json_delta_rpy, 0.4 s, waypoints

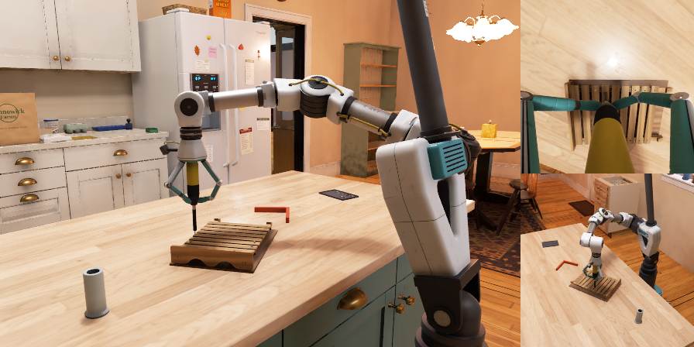R 658 166 121, 2 -2 -100, 1 -100 2, 20, tips 0 -17 166, 14 7 166, -14 8 165. Base. Camera -233 831 446, 68 -71 -20, -73 -69 -1

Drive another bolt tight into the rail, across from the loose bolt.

{"arm": {"position": {"x": 1.1, "y": 2.1, "z": -7.2}, "grip": 0.03, "thumb": {"thumb_x": 0.0, "thumb_y": 21.1, "thumb_z": -14.8}, "index": {"index_x": -20.0, "index_y": -10.9, "index_z": -15.0}, "middle": {"middle_x": 25.0, "middle_y": -17.7, "middle_z": -21.0}}}
